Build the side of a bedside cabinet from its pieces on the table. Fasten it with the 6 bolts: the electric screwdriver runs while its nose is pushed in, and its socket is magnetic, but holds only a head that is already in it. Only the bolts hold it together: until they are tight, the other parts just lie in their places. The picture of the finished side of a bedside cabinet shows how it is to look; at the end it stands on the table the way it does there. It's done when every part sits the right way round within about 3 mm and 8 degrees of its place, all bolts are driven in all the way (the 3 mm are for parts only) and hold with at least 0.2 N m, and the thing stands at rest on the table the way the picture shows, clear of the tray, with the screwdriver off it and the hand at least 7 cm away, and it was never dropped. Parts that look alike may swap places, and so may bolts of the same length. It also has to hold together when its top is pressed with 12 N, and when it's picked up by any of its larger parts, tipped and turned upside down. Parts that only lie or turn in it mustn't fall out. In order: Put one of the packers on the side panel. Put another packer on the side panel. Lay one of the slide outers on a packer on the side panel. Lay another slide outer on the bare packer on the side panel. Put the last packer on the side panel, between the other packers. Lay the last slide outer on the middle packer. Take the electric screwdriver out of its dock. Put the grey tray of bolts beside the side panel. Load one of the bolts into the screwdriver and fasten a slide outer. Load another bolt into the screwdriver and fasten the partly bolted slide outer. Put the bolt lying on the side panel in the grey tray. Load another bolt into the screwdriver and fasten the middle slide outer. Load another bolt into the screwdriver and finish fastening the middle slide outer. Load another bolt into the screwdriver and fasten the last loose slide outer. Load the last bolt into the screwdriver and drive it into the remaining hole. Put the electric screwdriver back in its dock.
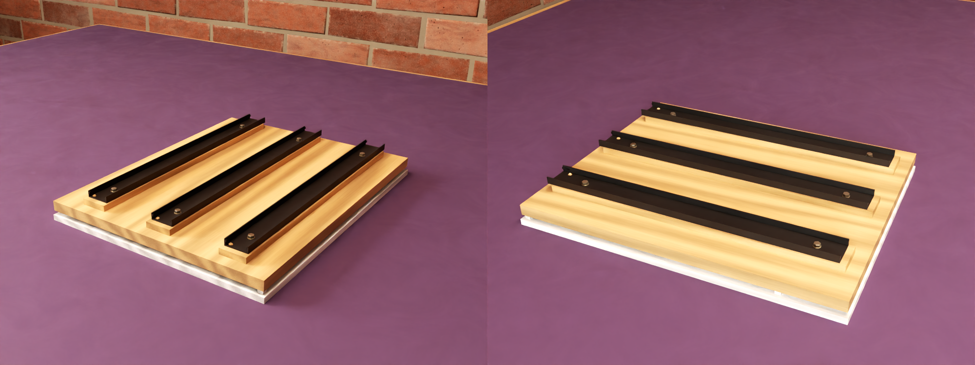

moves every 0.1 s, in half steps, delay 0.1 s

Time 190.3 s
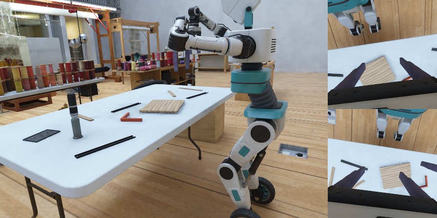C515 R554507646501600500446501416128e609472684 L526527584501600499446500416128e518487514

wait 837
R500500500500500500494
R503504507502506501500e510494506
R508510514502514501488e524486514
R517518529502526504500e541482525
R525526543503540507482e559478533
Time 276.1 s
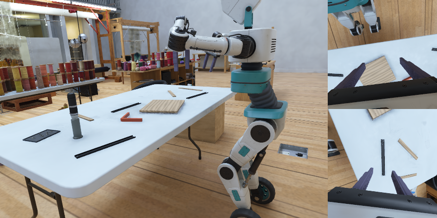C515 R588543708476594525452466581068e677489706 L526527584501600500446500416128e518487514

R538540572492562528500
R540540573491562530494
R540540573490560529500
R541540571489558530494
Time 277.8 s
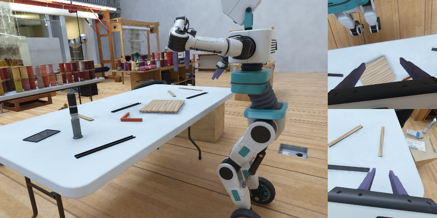C515 R611567751461582542574500567050e706502693 L526527584501600499446500416128e518488514

R461500495500494500500 L497500477500494500500 B525501530
R429502490500488500500 L493502461500490500500 B539502547
R420502485501488498500 L495504455501488498500 B547502557
R438500483501490498500 L501502463501488498500 B549502559
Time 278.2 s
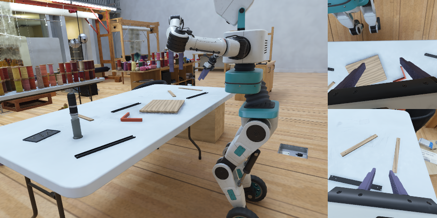C515 R571567750454582535561501579050e681501706 L515527572500600500461500408128e517488505

R468500488500494500500 L505500480498494499500 B545502554
R501500498500500500500 L501500498498500499500 B536502543
R532498512500506500500 L497498517500506500500 B522501527
R560496525499510502500 L495498535500510500500
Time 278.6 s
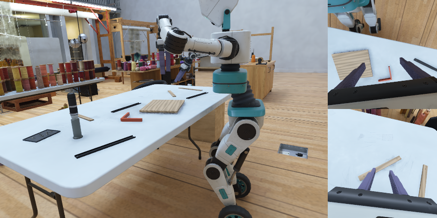C515 R524567745450582527547500588050e635500723 L501528560501600500478500402128e514489491

R574498533501512503500 L495498544499512502500
R561500527501510503500 L496498537499510502500
R531500514 L494500522500506500500
hold
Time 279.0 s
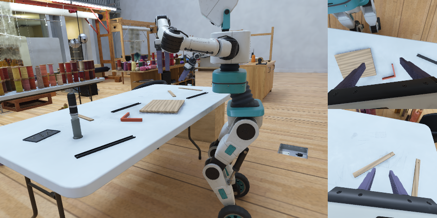C515 R536567751451581530553501585050e642501720 L499527568501600499471500404128e510489498

R503500502 L499500502
hold
R502500501498502499500
hold
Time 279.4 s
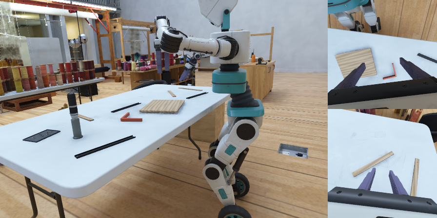C515 R537567751451582530553501585050e644501720 L499527568501600500470500404128e509488499

hold
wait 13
R502500501
R508500507
R514502515500502500500
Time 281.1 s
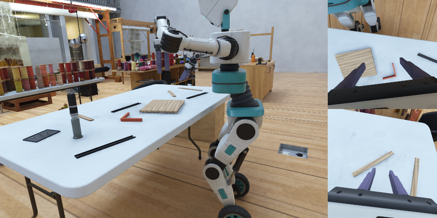C515 R537567751451582530553501585050e643501720 L499527568501600500470500404128e509488499

R526504530500506500500
R537506543500508500500
R549508555500510500500
R557508565500512500500
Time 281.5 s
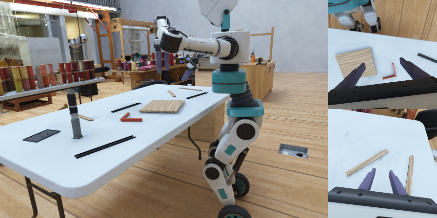C515 R544568759453582532557501582050e647501718 L499527568501600500470500404128e509488499

R561506569500512500500
R559506568500512500500
R557508567501512498500e515508490
R555510568503512499500
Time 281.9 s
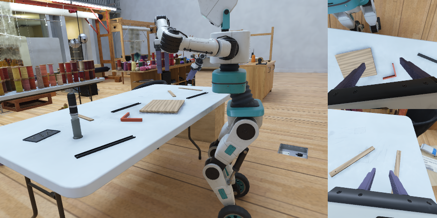C515 R557570774456582536565501576050e652501716 L499527568501600500470500404128e509489499

R546512563502510501500
R537518555500508500500
R521522543501506498500
R506524532501504498500
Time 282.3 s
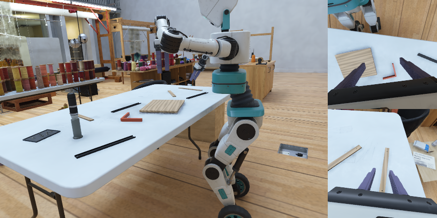C515 R567573787458582539570501572050e653502715 L499527568501600500470500404128e509489499

R499522521
R497516510
R498508503
hold
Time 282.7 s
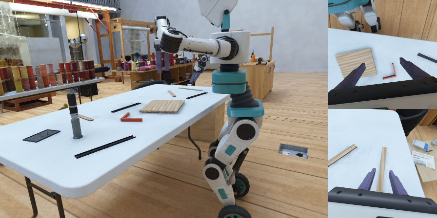C515 R566577791459582540571500571050e649502717 L499527568501600500470500404128e509489499

hold
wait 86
R498496503498500499500
R494490506494500494500
R489482510488500488500
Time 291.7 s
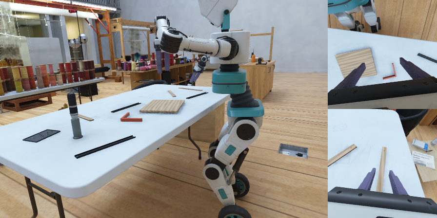C515 R566577791460582540571500571050e649502717 L499527568501600500470500404128e509489499

R487476513483500482500
R483478516481500481500
R482486517484500483500
R485500514489500487500
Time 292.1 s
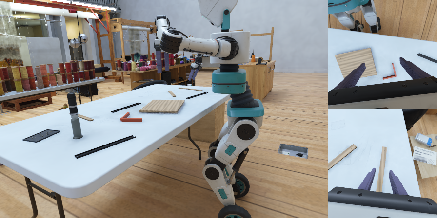C515 R563573794469590529571501571050e637501722 L499527568501600500470500404128e509489499

R488514512494502491500
R492518509
R497514505
R501508503
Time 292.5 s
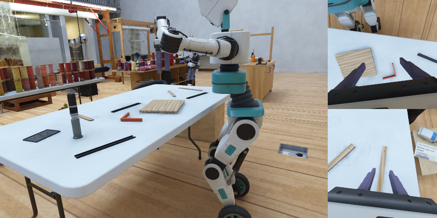C515 R560574796475594524571501570050e626500725 L499527568501600500470500404128e509489499

R499504502
hold
hold
hold
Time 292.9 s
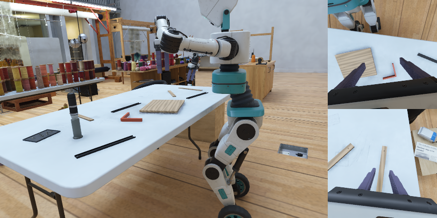C515 R560575797476594525571500570050e626501725 L499527568501600500470500404128e509489499

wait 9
R500500500500500500496
R500504500
R497510501
R495520504500498500506
R493530508
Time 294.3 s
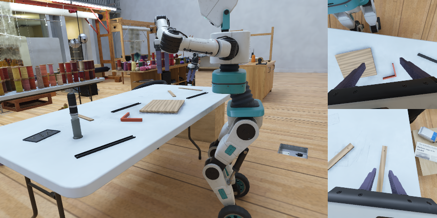C515 R560577797475594524571500570046e625501725 L499527568501600500470500404128e509489499

R489538510
R487544511e463504503
R488546512
R490542513
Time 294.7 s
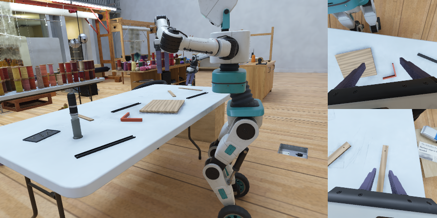C515 R558586799475594524570500571046e619502725 L499527568501600500470500404128e509488499

R491538511
R493530508
R494524506
R494518506
